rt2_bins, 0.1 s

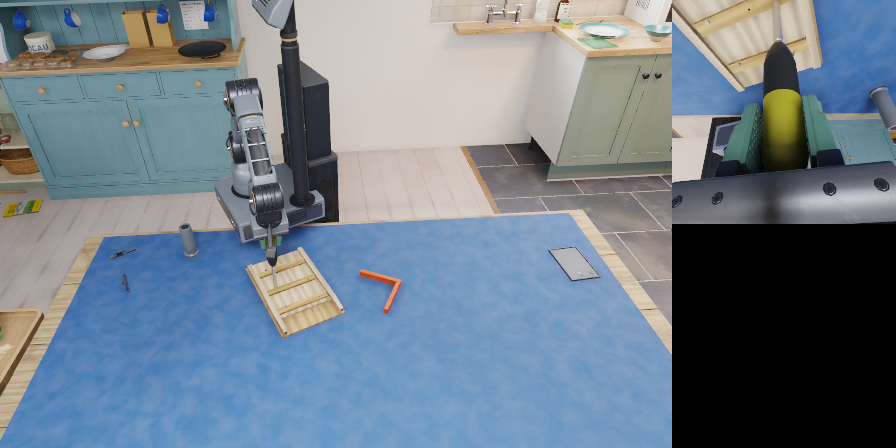R 151 430 211, -4 -31 -95, 99 -16 1, 32. Base. Camera 454 1475 1085, -35 -71 -61, -89 46 -3

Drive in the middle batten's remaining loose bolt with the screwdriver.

0 128 129 127 128 128 128 255 128 128 128
